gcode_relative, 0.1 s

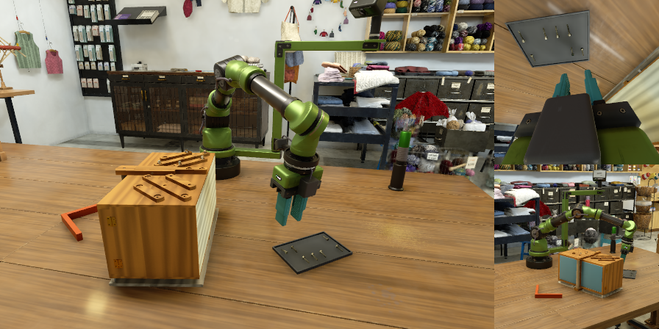R 434 297 82, -13 -12 -98, 68 -74 0, 31. Camera 1021 324 400, -93 -19 -33, -21 98 1

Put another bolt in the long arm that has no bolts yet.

G91 G1 X0.4 Y1.6 Z-11.2
